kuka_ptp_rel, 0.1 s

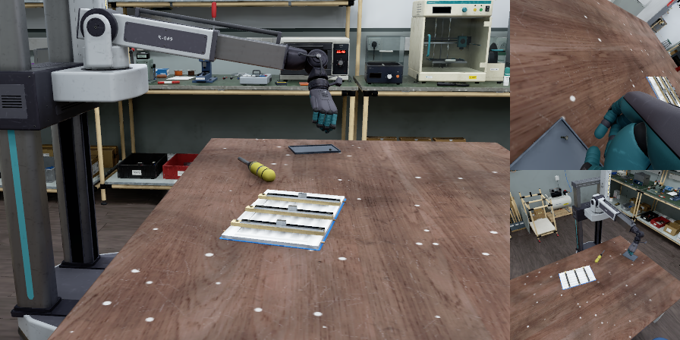R joints -6 80 198 -31 -77 76, 744 -13 819, -14 6 -99, 41 -91 -11, 0, tips 17 34 104, 18 62 104, 6 37 86, -8 31 78, -18 32 70. Torso joints 645. Base. Camera 720 -1755 1165, -11 96 -26, 99 11 0

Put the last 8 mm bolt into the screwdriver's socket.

PTP_REL {A1 0.31, A2 -0.10, A3 -4.4, A4 0.02, A5 1.84, A6 -3.34}
GRIP(0.5)
